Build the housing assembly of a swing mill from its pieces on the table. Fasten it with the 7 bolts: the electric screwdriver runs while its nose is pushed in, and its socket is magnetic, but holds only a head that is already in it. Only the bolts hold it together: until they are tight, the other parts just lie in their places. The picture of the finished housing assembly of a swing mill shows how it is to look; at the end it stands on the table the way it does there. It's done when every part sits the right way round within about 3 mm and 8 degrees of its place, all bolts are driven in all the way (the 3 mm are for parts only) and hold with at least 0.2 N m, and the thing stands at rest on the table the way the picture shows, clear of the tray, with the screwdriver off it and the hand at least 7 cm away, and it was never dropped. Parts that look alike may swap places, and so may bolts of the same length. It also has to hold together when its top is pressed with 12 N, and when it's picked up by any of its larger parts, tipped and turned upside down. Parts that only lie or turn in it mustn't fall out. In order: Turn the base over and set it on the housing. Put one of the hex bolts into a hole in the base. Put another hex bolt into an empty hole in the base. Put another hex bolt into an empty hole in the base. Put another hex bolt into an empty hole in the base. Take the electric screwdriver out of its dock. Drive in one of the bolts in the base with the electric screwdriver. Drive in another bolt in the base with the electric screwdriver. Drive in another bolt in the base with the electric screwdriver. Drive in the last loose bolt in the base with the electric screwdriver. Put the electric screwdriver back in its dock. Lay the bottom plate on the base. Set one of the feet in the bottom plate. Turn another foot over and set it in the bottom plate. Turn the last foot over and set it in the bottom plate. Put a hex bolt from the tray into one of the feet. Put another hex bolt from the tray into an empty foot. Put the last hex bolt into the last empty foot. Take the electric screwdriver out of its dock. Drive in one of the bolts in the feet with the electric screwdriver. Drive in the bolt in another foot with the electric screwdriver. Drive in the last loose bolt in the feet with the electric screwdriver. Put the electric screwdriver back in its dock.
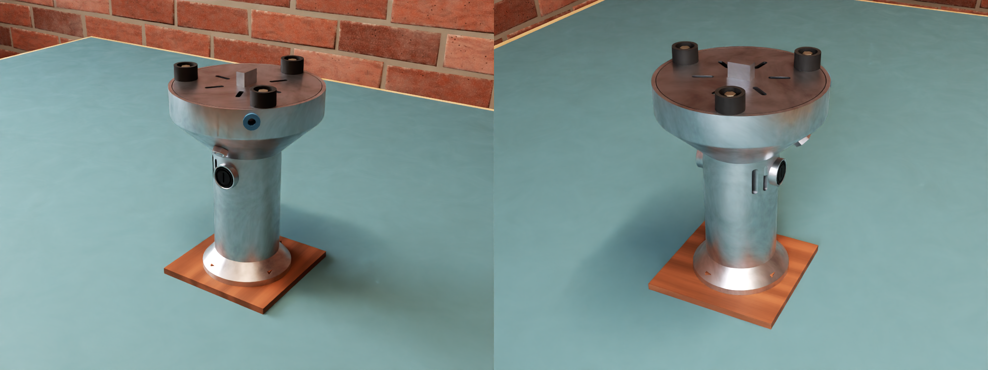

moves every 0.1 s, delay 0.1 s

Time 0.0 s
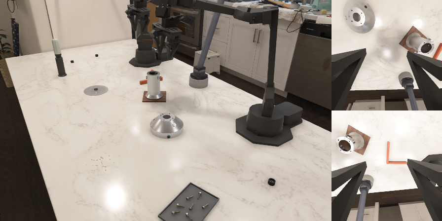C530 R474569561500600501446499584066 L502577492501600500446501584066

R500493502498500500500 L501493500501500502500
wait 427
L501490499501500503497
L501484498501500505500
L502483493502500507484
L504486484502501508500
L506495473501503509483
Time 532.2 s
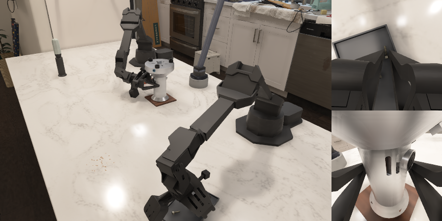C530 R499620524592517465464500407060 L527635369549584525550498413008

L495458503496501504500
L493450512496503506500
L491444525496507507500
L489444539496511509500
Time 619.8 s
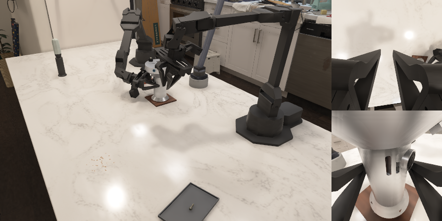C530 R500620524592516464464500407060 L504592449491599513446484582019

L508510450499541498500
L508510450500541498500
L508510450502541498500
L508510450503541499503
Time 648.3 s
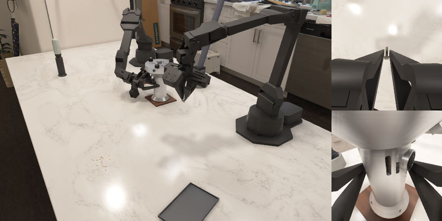C530 R500620524592516464464500407060 L518598450497599510579509439008

L494473567487537517500
L494473567488537518500
L493473569490536518500
L491470571491535519500
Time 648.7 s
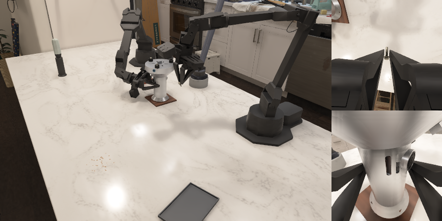C530 R500620524592516464464500407060 L515592471484599501548509413008

L489471572492535519500
L486474573493534518500
L486478574493533517500
L487483573493531515500
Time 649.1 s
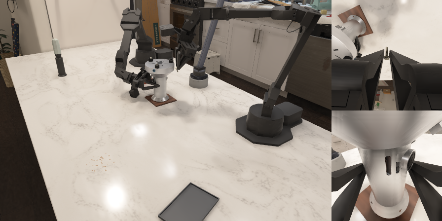C530 R500620524592516464464500407060 L513587489470595501516507402008

L488485573494529514500
L489486573496526513500
L490490571497523511500
L490495564498518507500
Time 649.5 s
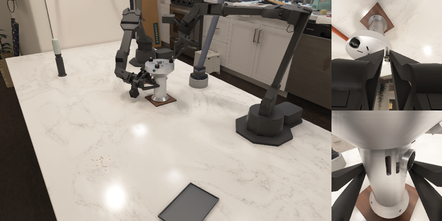C530 R500620524592516464464500407060 L509584514458590507483500401008

L491500553499513504500
L493502536
L495501521500504501500
hold
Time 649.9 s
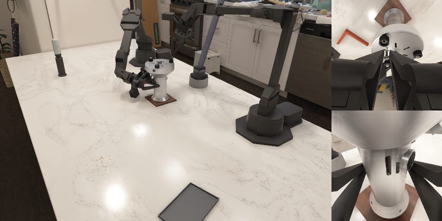C530 R500620524592516464464500407060 L508586526457590510472497404008

hold
hold
L498494503
hold
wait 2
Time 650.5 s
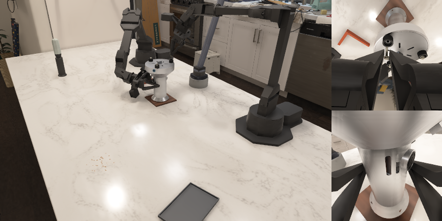C530 R500620524592516464464500407060 L507587527458590510472497404008

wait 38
L499495502
L499499500500500501500
L498503499499500500500
L498506498
L499507498498500499500
L499505498
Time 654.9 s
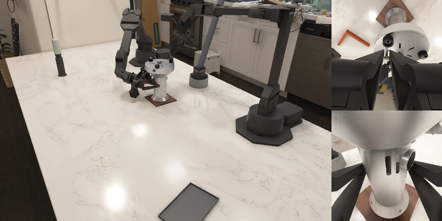C530 R500620524592516464464500407060 L507588527458590509472497404008

L499504498
L499503498
L499503499
L498502499500501501500
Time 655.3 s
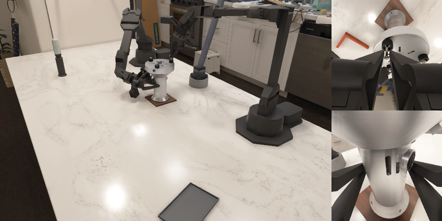C530 R500620524592516464464500407060 L507589527459591508472496404008

hold
L497500500
hold
hold
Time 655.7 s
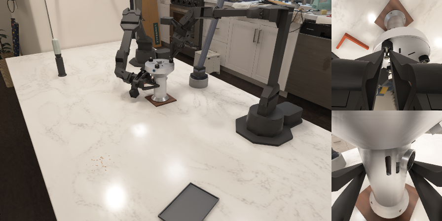C530 R500620524592516464464500407060 L507590527459591508471495404008

L497500500500500502500
hold
L498500498499500501500
L499498499500500500500
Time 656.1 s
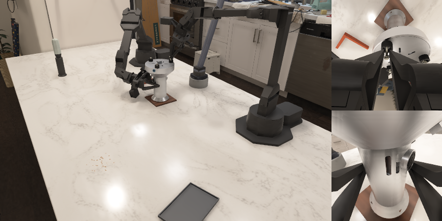C530 R500620524592516464464500407060 L507590527458590508471495404008

L500496500
hold
L500495501502499500500
L499495503
